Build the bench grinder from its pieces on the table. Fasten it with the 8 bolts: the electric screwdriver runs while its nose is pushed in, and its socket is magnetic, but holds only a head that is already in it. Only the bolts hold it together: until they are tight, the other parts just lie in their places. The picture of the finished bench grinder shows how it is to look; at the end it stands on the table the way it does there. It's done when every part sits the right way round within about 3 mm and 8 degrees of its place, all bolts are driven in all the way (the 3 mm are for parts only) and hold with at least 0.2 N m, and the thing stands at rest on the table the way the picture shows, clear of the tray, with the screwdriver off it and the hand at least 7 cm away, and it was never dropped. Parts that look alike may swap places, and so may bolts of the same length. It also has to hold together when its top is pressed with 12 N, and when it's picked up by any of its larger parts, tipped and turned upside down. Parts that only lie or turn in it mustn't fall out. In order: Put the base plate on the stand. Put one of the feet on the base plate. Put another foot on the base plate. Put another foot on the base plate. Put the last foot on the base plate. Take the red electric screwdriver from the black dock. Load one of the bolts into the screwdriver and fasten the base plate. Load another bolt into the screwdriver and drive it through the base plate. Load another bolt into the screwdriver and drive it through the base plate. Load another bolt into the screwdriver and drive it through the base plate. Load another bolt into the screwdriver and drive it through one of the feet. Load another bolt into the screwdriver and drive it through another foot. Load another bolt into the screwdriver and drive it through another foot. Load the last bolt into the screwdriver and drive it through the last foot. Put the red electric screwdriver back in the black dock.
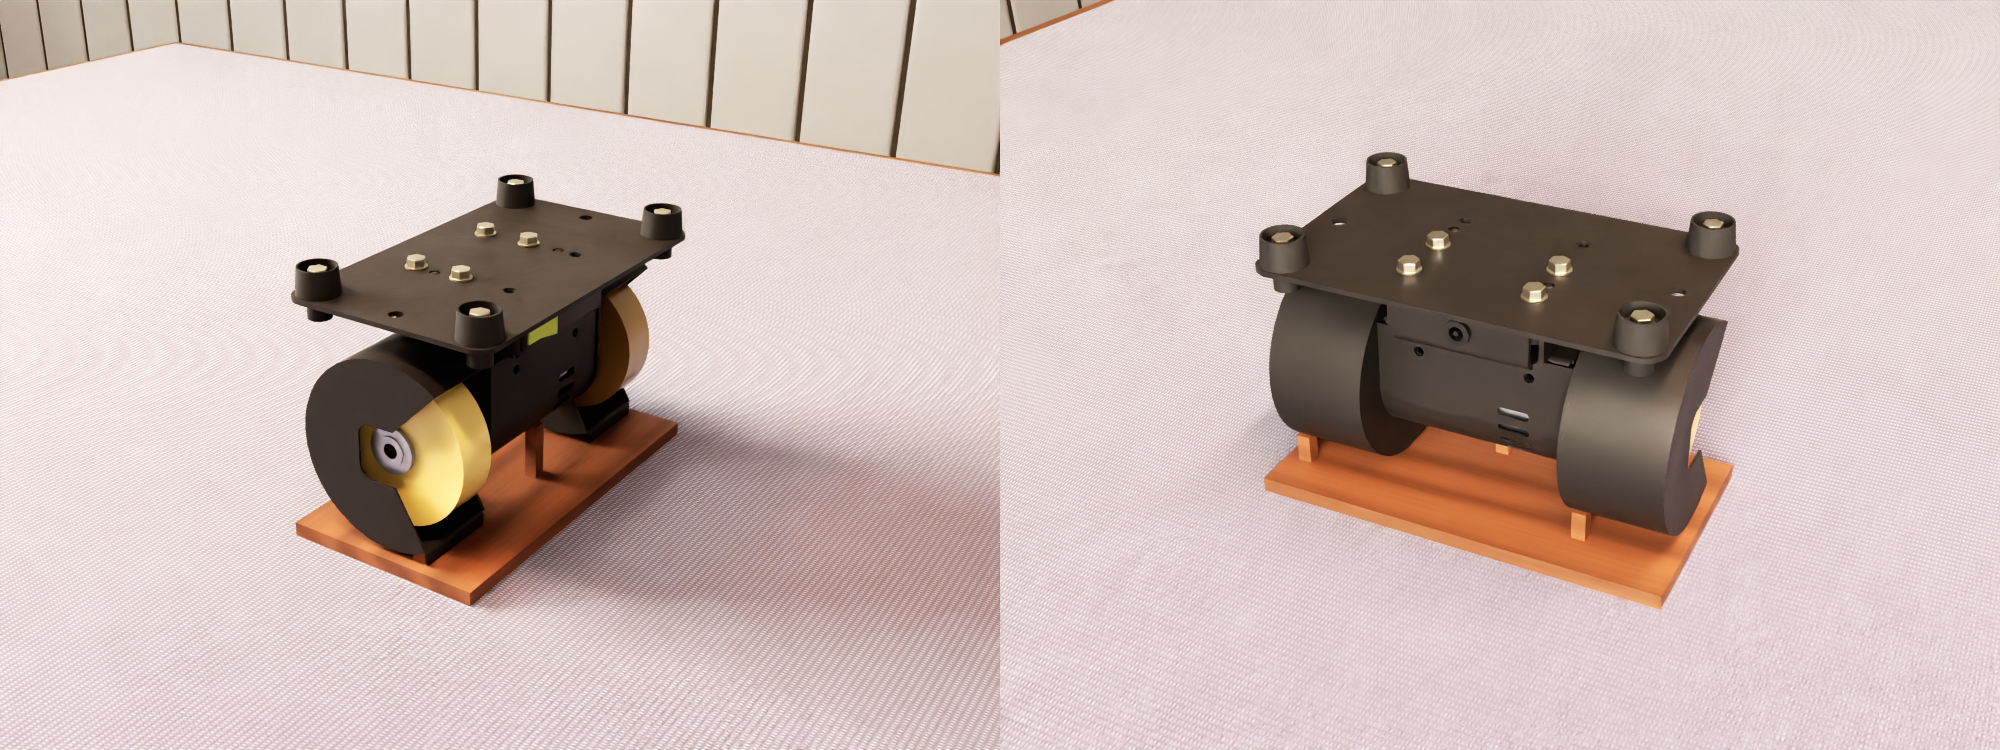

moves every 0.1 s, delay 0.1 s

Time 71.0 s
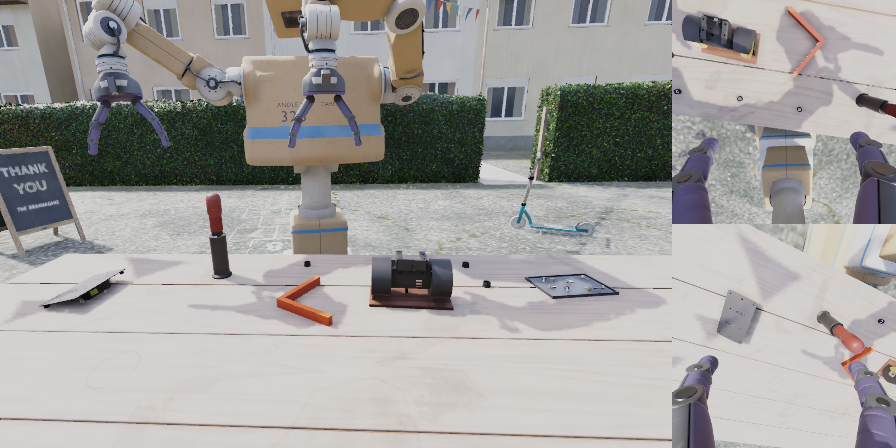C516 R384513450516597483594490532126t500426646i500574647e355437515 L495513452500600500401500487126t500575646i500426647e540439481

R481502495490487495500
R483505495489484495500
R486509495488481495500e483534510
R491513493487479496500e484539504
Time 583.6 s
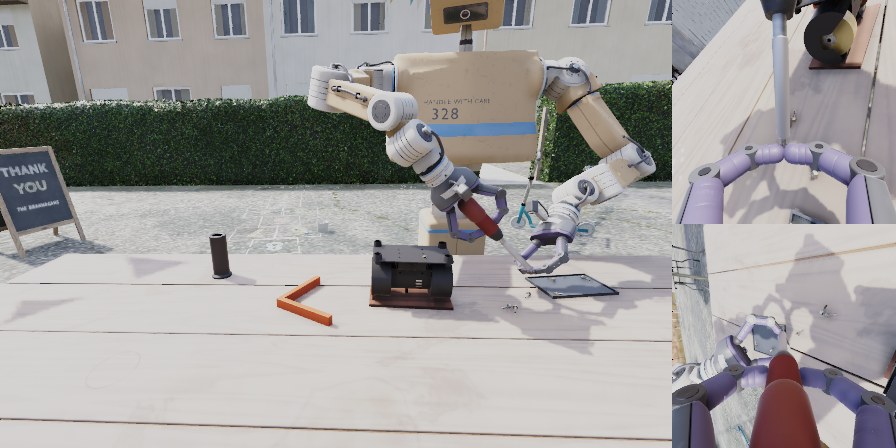C516 R576556416569572498428569505023t500480630i500519630e498485463 L598578412438558447465540585000t500508627i500493628e689534481

R500498501506506500500
R500498501501501500500
R499498501497497500500
R499497502496496500500
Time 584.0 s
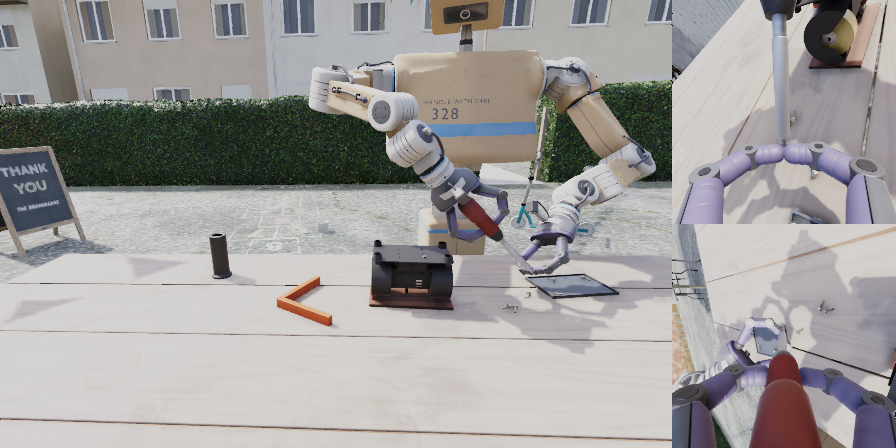C516 R576556415569572499428569510023t500480630i500519630e498485463 L598578412438558447465540585000t500508627i500493628e689534481

R499496502497497500500
Ri500478486
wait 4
R499498501499500500500
hold
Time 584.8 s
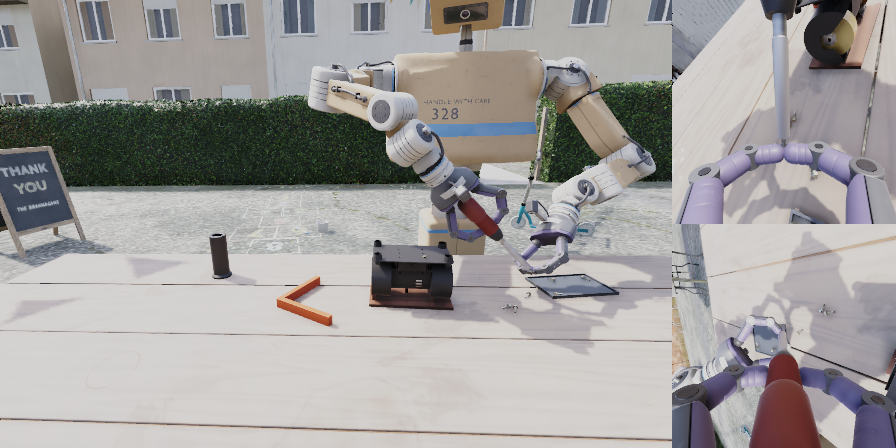C516 R576555415569572499428569506023t500480630i500519630e498485463 L598578412438558447465540585000t500508627i500493628e689534481

R499497502
hold
hold
hold
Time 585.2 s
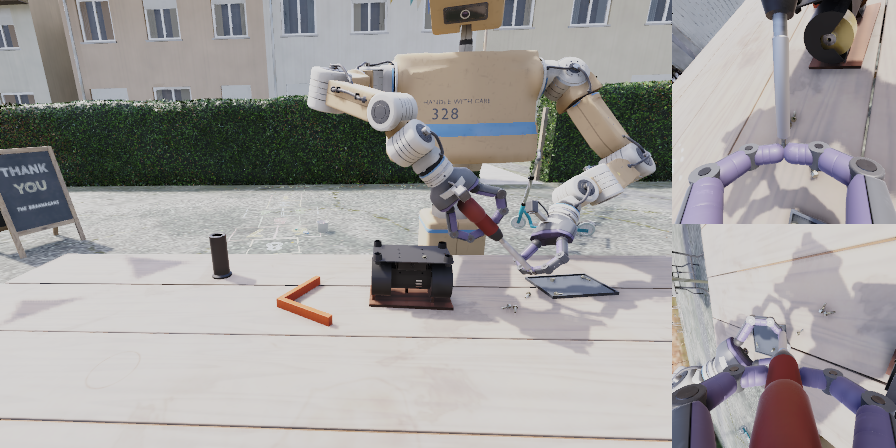C516 R576555416569572498428569506023t500480630i500519630e498485463 L598578412438558447465540585000t500508627i500493628e689534481

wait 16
L500499501t500494497i500512491
Lt500498499i500504498
Lt500501500i500499500
Lt500502500i500498500
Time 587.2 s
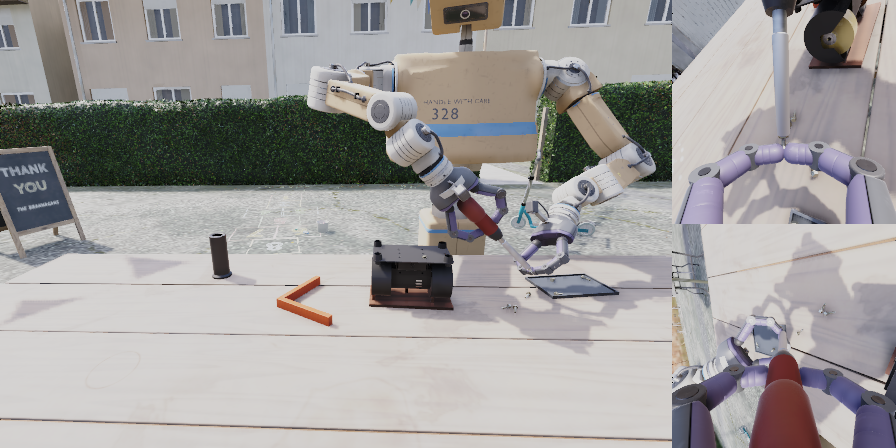C516 R576555416569572498428569506023t500480630i500519630e497485463 L598578412438558447465540585000t500508627i500493628e689534481

hold
Rt500513493
R500498501 Lt500502501i500498501
Lt500502502i500497502
